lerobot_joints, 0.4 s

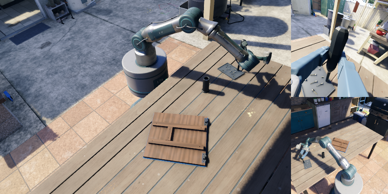R joints -11 55 69 61 93 51, 590 335 915, -48 80 -36, 86 52 0, 29. Torso joints 58. Base. Camera 1053 -800 1770, -57 40 -72, 69 71 -15
{"j1.pos": -11.5, "j2.pos": 54.9, "j3.pos": 68.9, "j4.pos": 61.2, "j5.pos": 93.0, "j6.pos": 51.2, "grip.pos": 32, "t1.pos": 57.6, "forward.pos": 0.0, "left.pos": 0.0, "turn_left.pos": 0.0}

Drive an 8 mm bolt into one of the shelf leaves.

{"j1.pos": -11.4, "j2.pos": 55.3, "j3.pos": 68.0, "j4.pos": 61.2, "j5.pos": 93.4, "j6.pos": 51.7, "grip.pos": 0, "t1.pos": 57.7, "forward.pos": 0.0, "left.pos": 0.0, "turn_left.pos": 0.0}
